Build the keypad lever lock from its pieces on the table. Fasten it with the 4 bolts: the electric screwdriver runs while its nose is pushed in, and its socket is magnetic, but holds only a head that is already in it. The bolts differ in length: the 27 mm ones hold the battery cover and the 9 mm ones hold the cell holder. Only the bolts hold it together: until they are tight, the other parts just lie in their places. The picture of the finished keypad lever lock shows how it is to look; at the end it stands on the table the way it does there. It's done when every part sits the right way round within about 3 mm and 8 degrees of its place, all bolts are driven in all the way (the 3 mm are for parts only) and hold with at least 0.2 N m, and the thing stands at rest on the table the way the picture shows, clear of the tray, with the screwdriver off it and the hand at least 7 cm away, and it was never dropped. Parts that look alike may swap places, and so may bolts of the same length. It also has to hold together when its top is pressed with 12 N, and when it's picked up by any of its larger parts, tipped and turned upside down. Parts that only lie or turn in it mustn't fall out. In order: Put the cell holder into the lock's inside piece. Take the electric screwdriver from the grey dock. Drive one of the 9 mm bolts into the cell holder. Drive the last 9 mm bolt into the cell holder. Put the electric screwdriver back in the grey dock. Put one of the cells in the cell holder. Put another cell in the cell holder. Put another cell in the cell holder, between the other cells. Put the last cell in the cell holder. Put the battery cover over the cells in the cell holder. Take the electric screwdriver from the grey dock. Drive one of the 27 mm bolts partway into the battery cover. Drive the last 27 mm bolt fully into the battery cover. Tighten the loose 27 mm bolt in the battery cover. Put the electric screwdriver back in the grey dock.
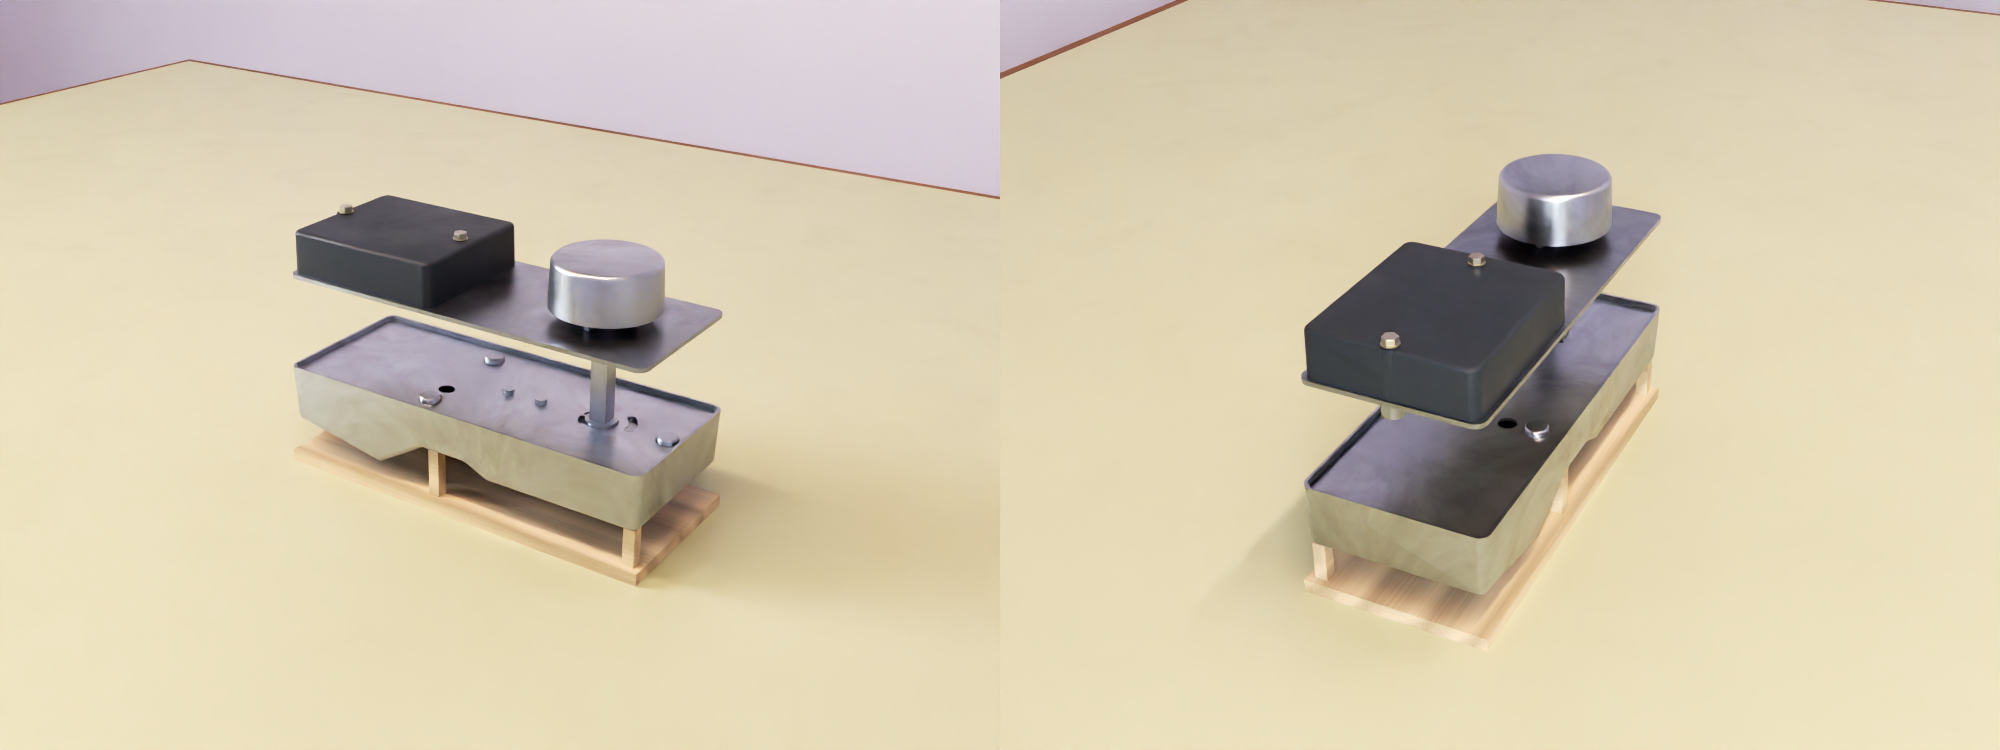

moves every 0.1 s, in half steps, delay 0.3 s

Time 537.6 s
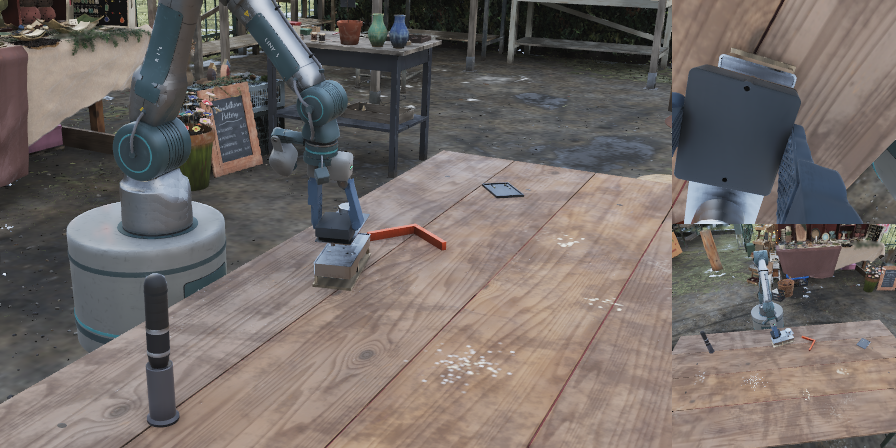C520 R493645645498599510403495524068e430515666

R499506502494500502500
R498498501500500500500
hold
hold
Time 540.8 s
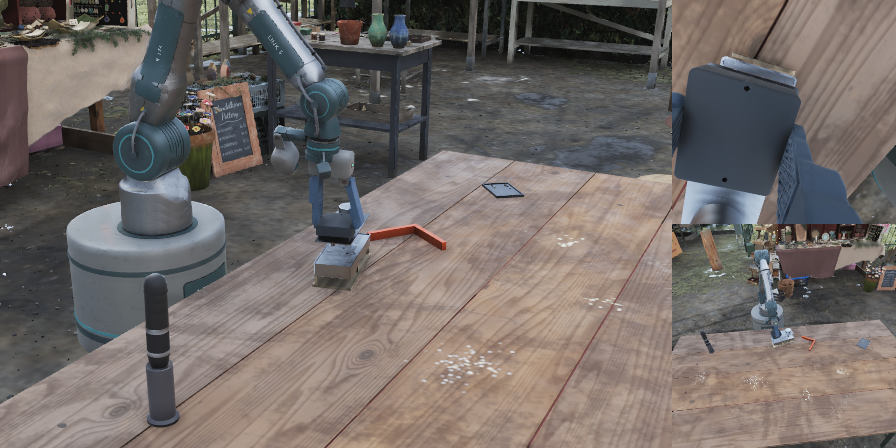C520 R493645645497600505403496524068e430515667

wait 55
R499496502504500501500
R499496502507500502500
R499498502506500500500
R498498501504500499500
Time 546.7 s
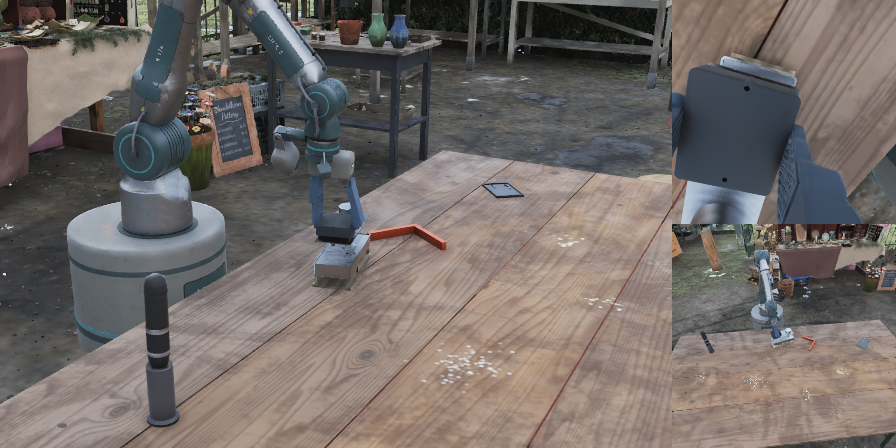C520 R493645645497600506403495524068e430515667

hold
R499498502
hold
R499498502
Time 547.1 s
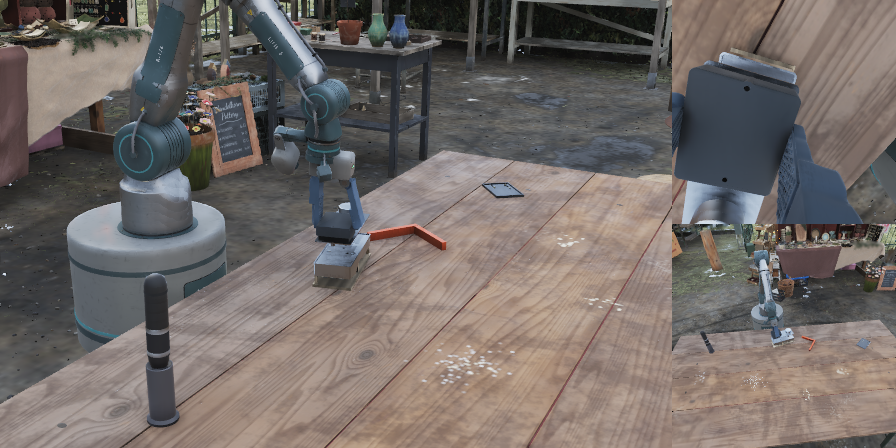C520 R493644646496600509403494524068e430515666

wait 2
R499498502
hold
R499500502498500501500
R499500502496500501500
R499500502494500502500
